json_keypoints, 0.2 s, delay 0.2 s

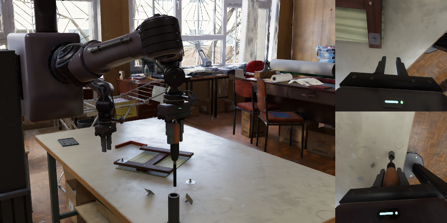R 367 -283 307, 0 -2 -100, -98 -19 0, 34. L 385 318 112, 0 0 -100, -86 -51 0, 29. Base. Camera -292 -1245 651, 54 82 -21, 84 -55 0
{"right": {"points": [366.4, -281.4, 427.3, 393.5, -278.2, 307.3, 340.0, -288.7, 307.4]}, "left": {"points": [385.2, 318.5, 231.6, 364.4, 305.5, 111.6, 406.1, 330.4, 111.6]}, "base": [0.0, 0.0, 0.000]}

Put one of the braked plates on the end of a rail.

{"right": {"points": [365.0, -280.5, 402.2, 375.2, -280.6, 282.2, 355.5, -284.4, 282.2]}, "left": {"points": [384.8, 318.3, 231.7, 364.2, 305.4, 111.8, 405.9, 330.3, 111.7]}, "base": [0.1, 0.0, 0.000]}
